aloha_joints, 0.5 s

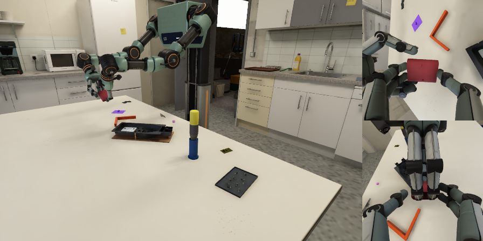R joints 45 -6 44 44 -94 5, 605 -9 987, -13 73 -67, 99 6 -13, 60, tips 0 -39 145, 12 38 147, -12 39 147. L joints 40 -7 53 38 -92 -77, 607 18 976, -6 -69 -72, -14 72 -68, 54, tips 0 35 145, 12 -36 147, -12 -36 147. Torso joints 834. Base. Camera 954 1112 1221, -59 -73 -35, -78 63 0
[0.706, -0.114, 0.916, 0.661, -1.611, -1.340, 0.43, 0.000, 0.035, 0.145, 0.012, -0.036, 0.147, -0.012, -0.036, 0.147, 0.791, -0.101, 0.764, 0.760, -1.638, 0.091, 0.48, 0.000, -0.039, 0.145, 0.012, 0.038, 0.147, -0.012, 0.039, 0.147, 0.834, 0.000, 0.000, 0.000]

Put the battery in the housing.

[0.706, -0.114, 0.917, 0.661, -1.612, -1.341, 0.31, 0.000, 0.015, 0.140, 0.012, -0.019, 0.144, -0.012, -0.019, 0.144, 0.797, -0.080, 0.792, 0.777, -1.672, 0.104, 0.48, 0.000, -0.039, 0.145, 0.012, 0.039, 0.147, -0.012, 0.039, 0.147, 0.834, 0.000, 0.000, 0.000]
